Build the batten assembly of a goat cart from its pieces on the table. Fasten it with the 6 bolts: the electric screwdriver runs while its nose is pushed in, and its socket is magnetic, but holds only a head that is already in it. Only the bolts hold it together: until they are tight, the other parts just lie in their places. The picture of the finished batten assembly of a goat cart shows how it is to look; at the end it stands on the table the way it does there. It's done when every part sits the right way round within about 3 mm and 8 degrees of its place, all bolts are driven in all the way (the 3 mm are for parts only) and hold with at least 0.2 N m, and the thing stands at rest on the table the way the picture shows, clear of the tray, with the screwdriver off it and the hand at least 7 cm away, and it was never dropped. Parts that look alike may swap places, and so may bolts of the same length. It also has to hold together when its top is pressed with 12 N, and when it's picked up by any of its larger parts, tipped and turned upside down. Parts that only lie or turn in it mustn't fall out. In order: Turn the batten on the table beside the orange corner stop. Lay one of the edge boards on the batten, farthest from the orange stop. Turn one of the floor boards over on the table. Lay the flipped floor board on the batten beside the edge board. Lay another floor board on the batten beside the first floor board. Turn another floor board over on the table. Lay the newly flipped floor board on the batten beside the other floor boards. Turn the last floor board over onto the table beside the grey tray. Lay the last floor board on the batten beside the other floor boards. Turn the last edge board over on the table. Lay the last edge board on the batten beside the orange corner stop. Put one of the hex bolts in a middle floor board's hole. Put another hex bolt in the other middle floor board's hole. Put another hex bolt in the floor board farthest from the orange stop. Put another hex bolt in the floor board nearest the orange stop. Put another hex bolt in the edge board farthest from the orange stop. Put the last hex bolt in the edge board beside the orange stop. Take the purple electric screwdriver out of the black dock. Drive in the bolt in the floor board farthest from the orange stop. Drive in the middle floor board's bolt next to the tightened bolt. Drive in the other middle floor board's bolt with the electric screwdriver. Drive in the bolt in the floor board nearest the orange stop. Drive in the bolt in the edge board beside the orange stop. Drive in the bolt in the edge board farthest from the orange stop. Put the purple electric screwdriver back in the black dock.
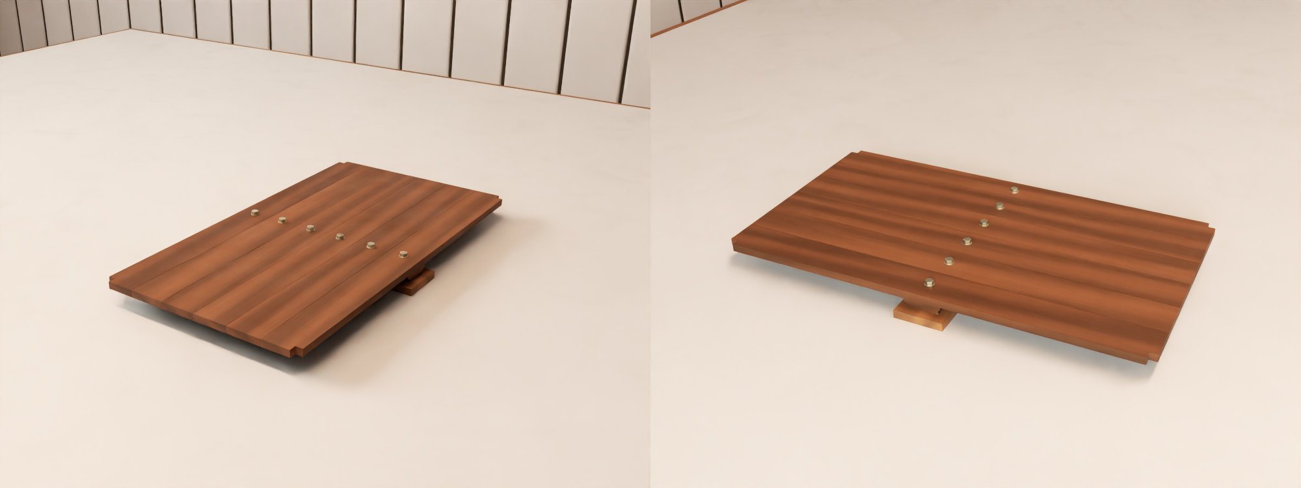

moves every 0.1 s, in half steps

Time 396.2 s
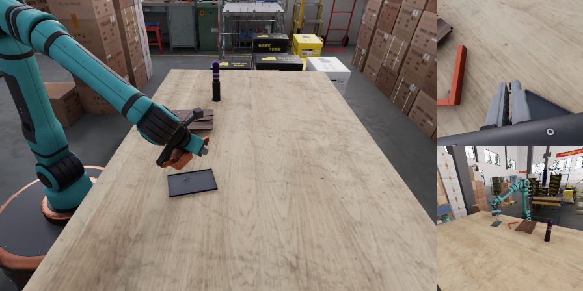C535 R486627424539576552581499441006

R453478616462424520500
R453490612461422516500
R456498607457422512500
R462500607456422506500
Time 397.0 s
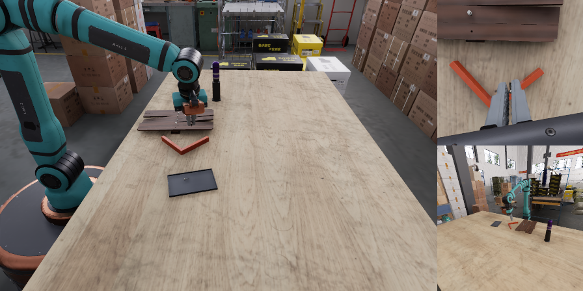C535 R472625462495599516595499532006

R460500601463424479500
R462502599465424475500
R464506600469424471500
R464502602472424468500
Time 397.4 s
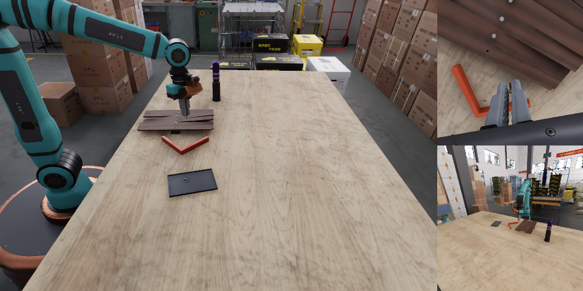C535 R466625480507600493570500571006

R464500609478424463500
R460498615482424461500
R458504619486428462500
R454514620492432462500
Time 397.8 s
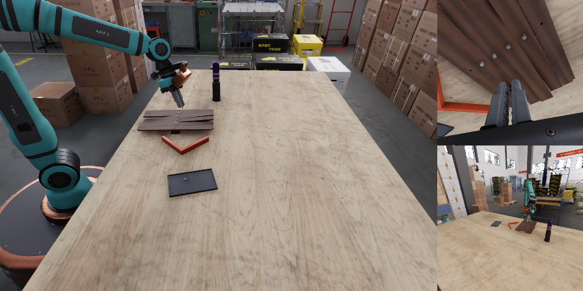C535 R459625499534593489531500595006

R461532605496442468500
R467544585500454473500
R480548551502472484500
R487542525
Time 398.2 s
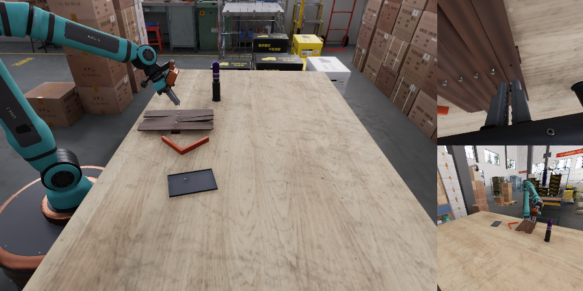C535 R453632516551586499501500600006

R494528504
hold
R500502498500500500500
hold
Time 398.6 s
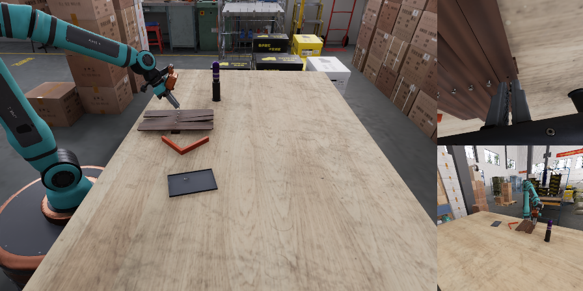C535 R453636517552585501500499600006

hold
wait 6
R496498498
R496504496
R494508496500500502500
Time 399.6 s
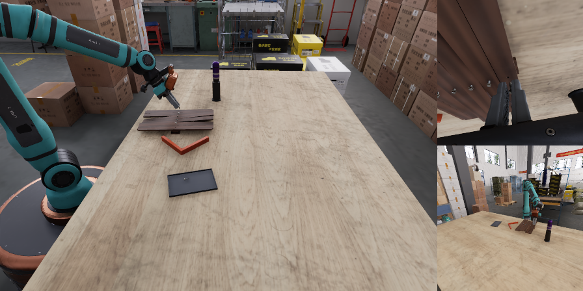C535 R452636516552585500500500600006

R496510496
R498508498
R500506498
R500506498
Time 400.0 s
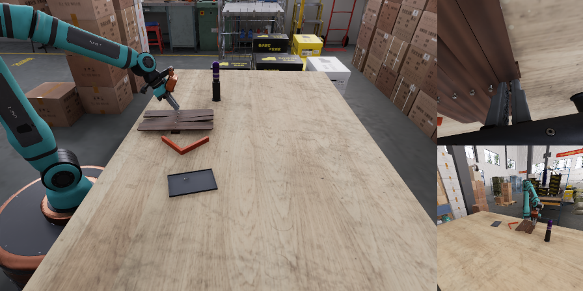C535 R452638516551586500500500600006

R500502500
R498500502
hold
R496498500
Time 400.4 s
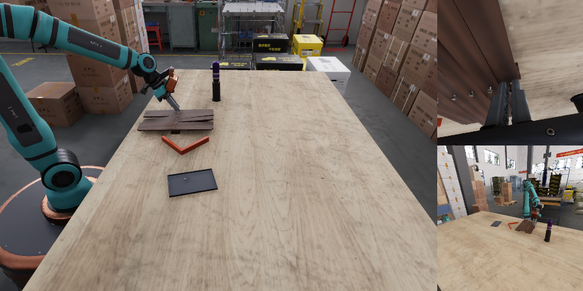C535 R452638516551586500500500600006

R498498498
hold
R502498498
R502498500
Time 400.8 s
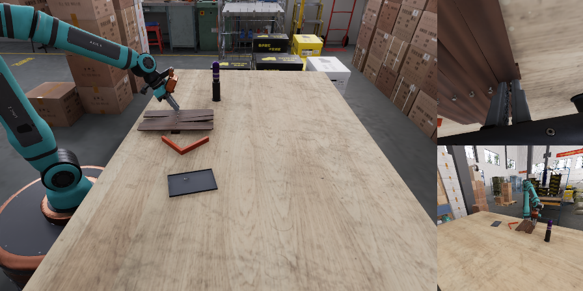C535 R452638516551586500500500600006

R500498502
R496498504
R494500502
R494500498
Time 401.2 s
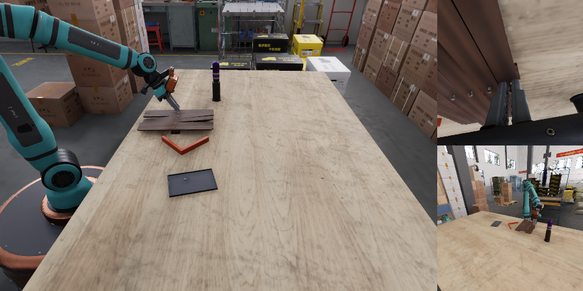C535 R452638517551586500500500600006

R498500494
R502500494
R502502498
hold
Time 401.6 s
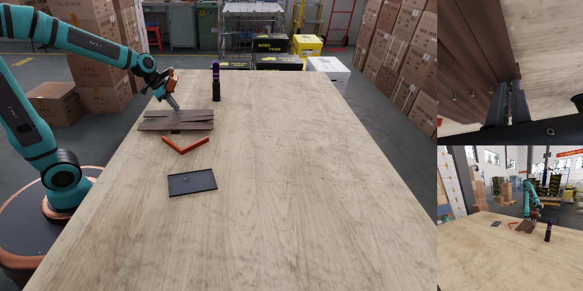C535 R452639516551586500500500600006

R498504502
hold
hold
hold
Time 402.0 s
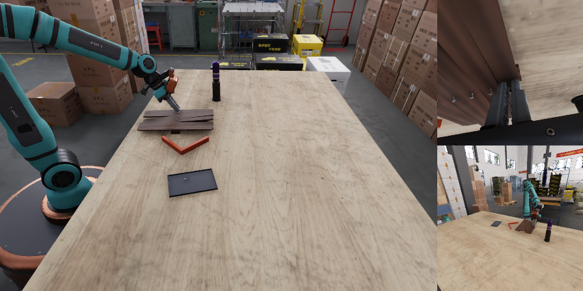C535 R452639516551586500500500600006

hold
hold
hold
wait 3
R498498500502500500514
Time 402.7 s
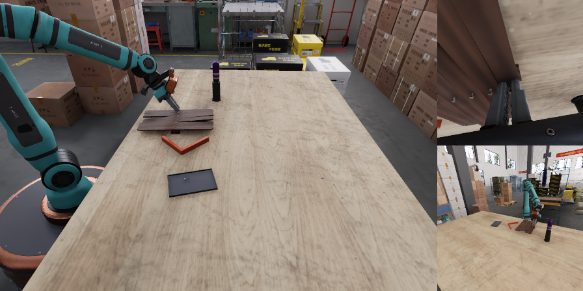C535 R452639516551586500500500600006

R498498500502500500504
hold
hold
hold
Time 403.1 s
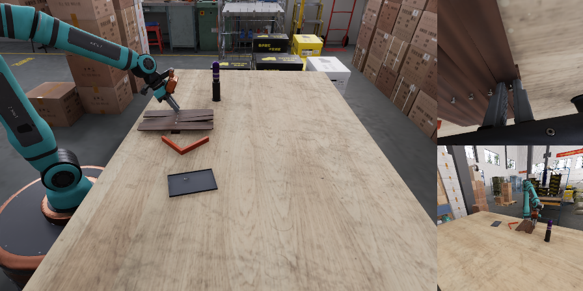C535 R452639516551586501500499600010

hold
hold
hold
hold
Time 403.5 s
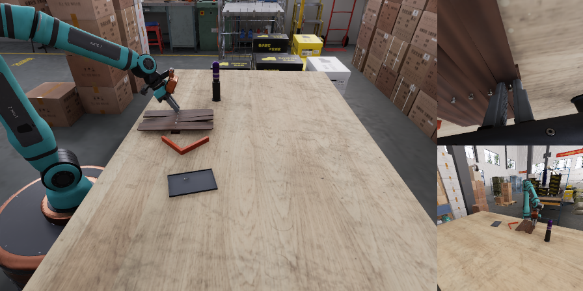C535 R452639516551586501500499600010

hold
hold
hold
hold
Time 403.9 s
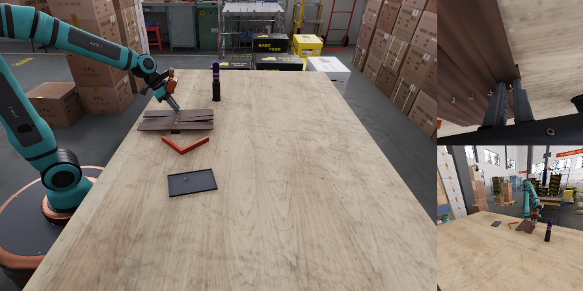C535 R452639516551586501500499600010

hold
hold
hold
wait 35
R498492500
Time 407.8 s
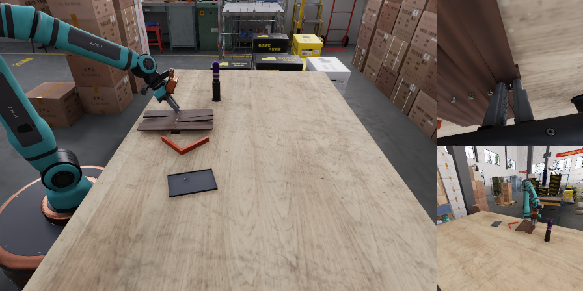C535 R452639516551586501500499600010

R500482500
R502462492500506502500
R506442476500516508500
R508434448500532516515
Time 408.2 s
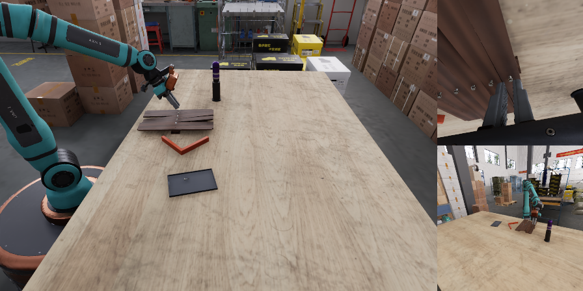C535 R453634515550587499503499600010

R511440416503548524500
R513458393507562532500
R516474382512572535500
R515486384515578535500
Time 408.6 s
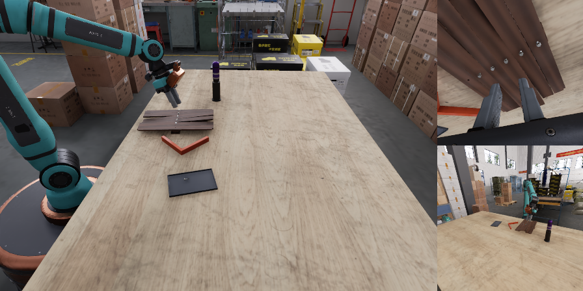C535 R455626499532594489536498593025

R516492389520580535500
R515494395522580534500
R517496398526578531500
R517496402528578526500
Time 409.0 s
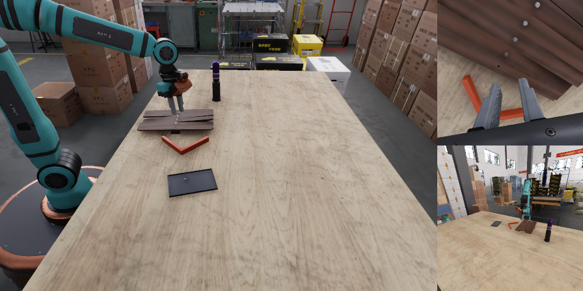C535 R458625480508599494575498566025

R520494402532578521500
R518496403535578517500
R517500403536578512500
R515506405537578510500
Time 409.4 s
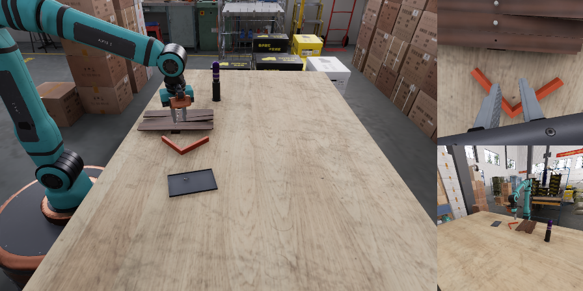C535 R462625463498599514597498524025

R513504406538578503500
R512500407536578498500
R512498408536576494500
R513496408535576490500
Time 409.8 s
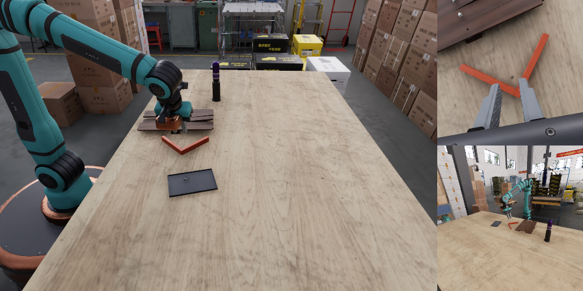C535 R465625446509593536597499477025

R516496404536576485500
R514498399533578479500
R514500394530578476500
R515510389527578472500
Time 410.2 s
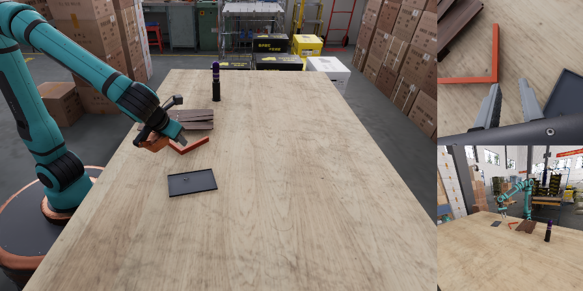C535 R468625429538581544576500435025

R520524385522576470500
R520546396517568472500
R516566420512556477500
R508570449507538483500
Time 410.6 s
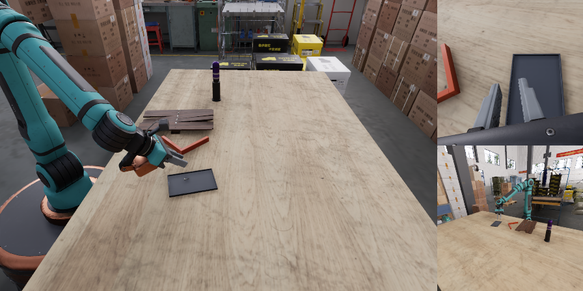C535 R471632410566568532543501410025

R502556477502522490500
R499534493
hold
hold
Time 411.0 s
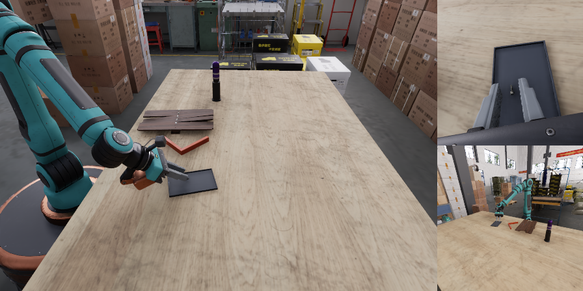C535 R471640406572564526534500406025

hold
hold
hold
hold
R497498501
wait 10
R499498502500500500487
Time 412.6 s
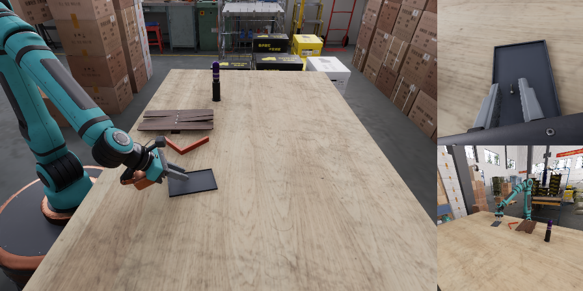C535 R471640407572564526534500406024

R501500503
R503504503
R501506503
R497508501
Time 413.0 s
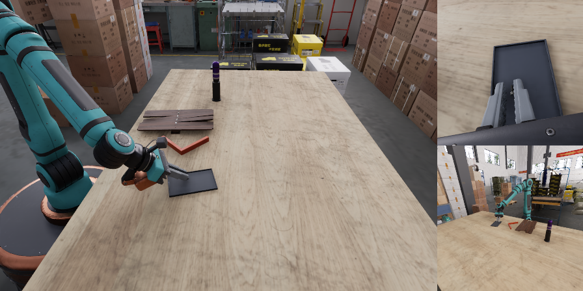C535 R472641407572564526534500406012

R496508501
R496508499
R498508499
R500508500
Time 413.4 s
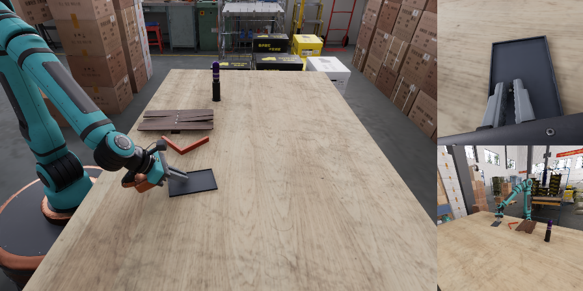C535 R472643407572565526534500406012

hold
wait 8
R499500502
R501498503
hold
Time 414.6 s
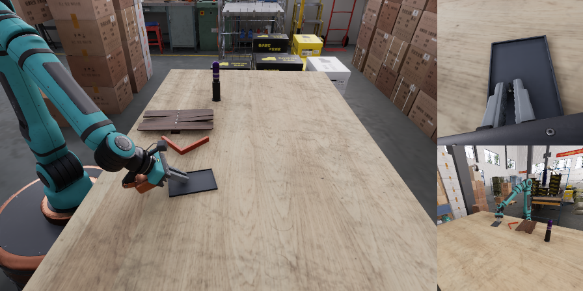C535 R472643407572564526534500406012

R499498502498500499488
hold
hold
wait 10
R499494504
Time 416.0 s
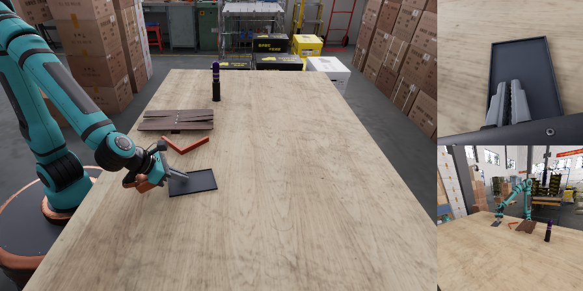C535 R472643407572564526534499406006

R499484504
R499464508499490504500
R498440516496474511500
R494428532490454520500
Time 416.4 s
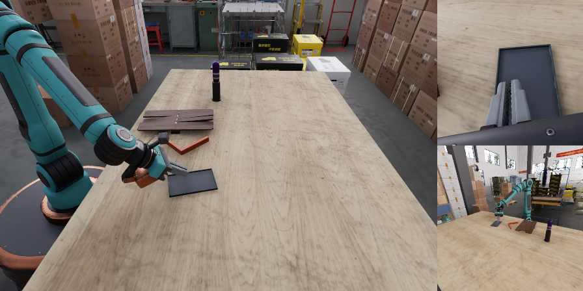C535 R472637408567567531542499409006

R486428553484436528500
R481438569477424531500
R478450576471420531500
R476466576469418529500
